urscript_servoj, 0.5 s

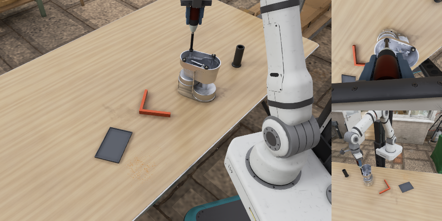R joints 83 28 84 0 68 21, 127 -574 1084, 0 -1 -100, -97 24 0, 37. Torso joints 505. Base. Camera 508 372 1679, -19 -65 -74, -96 27 1
servoj([1.4522, 0.4875, 1.4696, 0.0039, 1.1828, 0.3664])
rq_move(169)
set_torso([0.505])
set_base([0.000, 0.000, 0.0000])

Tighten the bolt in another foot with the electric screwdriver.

servoj([1.4519, 0.4910, 1.4732, 0.0028, 1.1775, 0.3677])
rq_move(254)
set_base([0.000, 0.000, 0.0002])
